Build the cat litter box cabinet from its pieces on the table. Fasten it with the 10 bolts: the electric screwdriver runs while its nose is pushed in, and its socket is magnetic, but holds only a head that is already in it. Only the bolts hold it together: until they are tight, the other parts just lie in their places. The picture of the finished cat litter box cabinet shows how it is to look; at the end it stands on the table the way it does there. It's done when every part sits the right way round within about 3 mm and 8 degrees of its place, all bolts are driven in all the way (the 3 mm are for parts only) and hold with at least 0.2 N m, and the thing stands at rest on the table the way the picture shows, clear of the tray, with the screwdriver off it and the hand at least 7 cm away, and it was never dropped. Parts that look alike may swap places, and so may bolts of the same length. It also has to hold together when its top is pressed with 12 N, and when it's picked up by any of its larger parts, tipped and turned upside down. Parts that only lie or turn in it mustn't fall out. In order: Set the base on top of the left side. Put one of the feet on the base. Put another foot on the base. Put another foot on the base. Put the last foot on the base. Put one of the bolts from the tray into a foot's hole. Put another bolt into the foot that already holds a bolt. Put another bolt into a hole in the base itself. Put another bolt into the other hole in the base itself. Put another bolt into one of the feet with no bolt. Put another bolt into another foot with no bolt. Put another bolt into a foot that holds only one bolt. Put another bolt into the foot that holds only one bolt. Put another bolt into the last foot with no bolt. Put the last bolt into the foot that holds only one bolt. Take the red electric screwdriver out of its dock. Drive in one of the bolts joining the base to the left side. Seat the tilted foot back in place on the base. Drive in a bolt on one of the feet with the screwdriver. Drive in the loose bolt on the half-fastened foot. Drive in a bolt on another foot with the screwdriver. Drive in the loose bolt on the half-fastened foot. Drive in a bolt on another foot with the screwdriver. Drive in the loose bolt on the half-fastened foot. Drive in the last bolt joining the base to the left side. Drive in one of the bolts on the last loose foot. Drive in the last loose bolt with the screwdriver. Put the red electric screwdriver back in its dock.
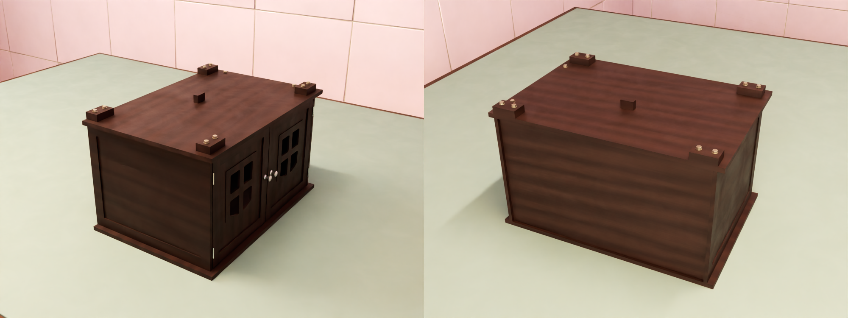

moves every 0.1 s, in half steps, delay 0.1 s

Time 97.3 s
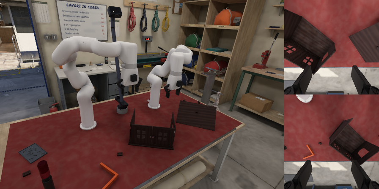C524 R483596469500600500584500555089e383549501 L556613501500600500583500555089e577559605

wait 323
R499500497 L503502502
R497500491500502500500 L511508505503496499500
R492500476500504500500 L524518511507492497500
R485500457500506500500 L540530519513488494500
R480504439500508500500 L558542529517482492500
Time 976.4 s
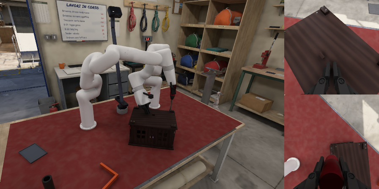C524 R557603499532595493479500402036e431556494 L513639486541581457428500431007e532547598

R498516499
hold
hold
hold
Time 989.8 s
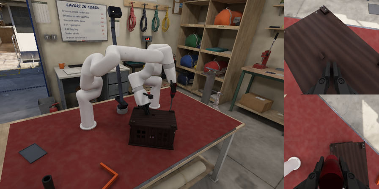C524 R557598499531595493479500402036e433557490 L513640485541581457428500431007e532547597

R489488473500506500500 L500502500
R479486460502508501500 L500494500
R467486437502512501500
R458486419502516504500 L498494499
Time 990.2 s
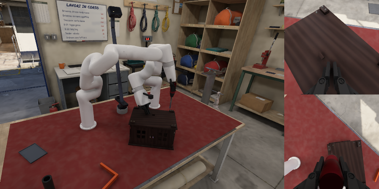C524 R553596493531595493475501403036e428555490 L513639486541581458428500431007e532547597

R453486409502518504500
R449488404502520504500
R449488406502520501500
R450490412501518503500
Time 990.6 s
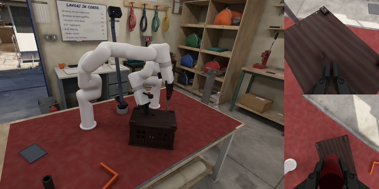C524 R544593474528596490462501407036e421552492 L513639485541581457428500431007e532547597

R448490408501518503500
R444488403502520504500
R443486405501520503500
R442486406501520503500
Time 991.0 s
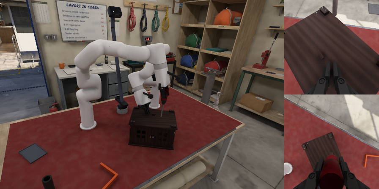C524 R533591455525596487450501413036e416550493 L513639485541581457427500431007e532547597

R439490407502520501500
R437492410502520501500
R435494416499520502500
R434496423499518502500
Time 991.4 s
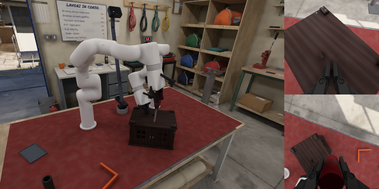C524 R520590436522596485438501421036e413549494 L513639485541581457428500431007e532547597

R432496426499518502500
R425496421499520502500
R420500418501520503500
R419500423500520500500
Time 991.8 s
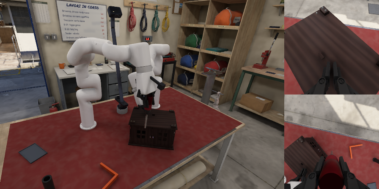C524 R505590420518597481428500431036e410549495 L513639485541581457428500431007e532547597

R419500430500520500500
R421500438499518502500
R417498438499518502500
R410498436499520502500
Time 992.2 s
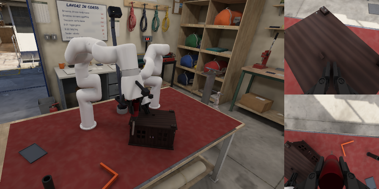C524 R489590406515597479419499441036e407548496 L513639485541581457428500431007e532547597

R408498439498520499500
R409498445498520499500
R404502446497520501500
R407512455500518500500
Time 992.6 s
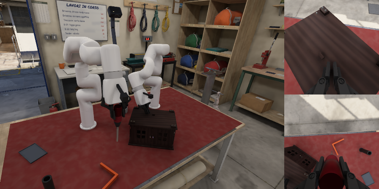C524 R470590393512596476412500453036e405548497 L513639485541581457428500431007e532547597

R405516459497518501500
R401520458497520501500
R403528465498520499500
R401532465498520499500
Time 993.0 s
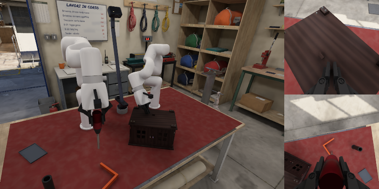C524 R450594385509596474406499465036e403547499 L513639485541581457428500431007e532547597

R399534467498520499500
R402538471497518501500
R401540473497520501500
R408536475497518498500
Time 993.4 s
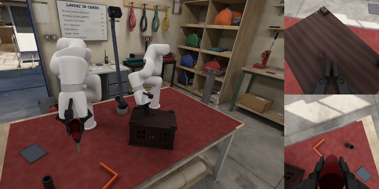C524 R429602378505596471402499479036e402547500 L513639485541581457428500431007e532547597

R413538476497518498500
R406540476496520499500
R412540478497518501500
R416540478498516499500
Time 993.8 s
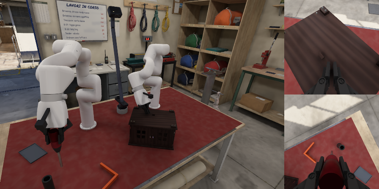C524 R413609374503595469400500491036e400547499 L513639485541581457427500431007e532547597

R437536482498512499500
R458526487497508501500
R483518493497504501500
R492514497
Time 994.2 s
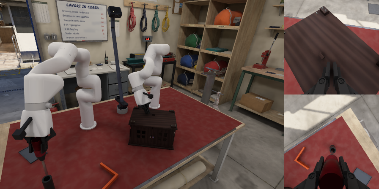C524 R399617370500595467400500500036e399548495 L513639485541581457428500431007e532547597

hold
hold
R502498501
hold
hold
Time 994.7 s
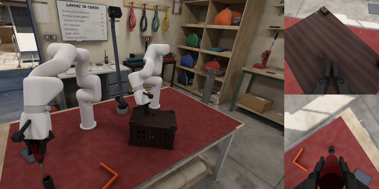C524 R398619370500594467400500501036e399548495 L513639485541581457428500431007e532547597

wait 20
R500502500 L500494500
R500506500 L500486500
R501518503 L500480500
R501528503 L502484501
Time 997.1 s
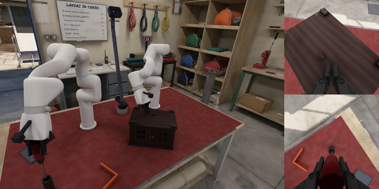C524 R398621370500594467400500501036e399548495 L513637485541581457427500431007e532547599

R501544503 L502478501
R499556502 L503470502
R499564502 L512462503501500503500
R500560500 L528468509504498505500
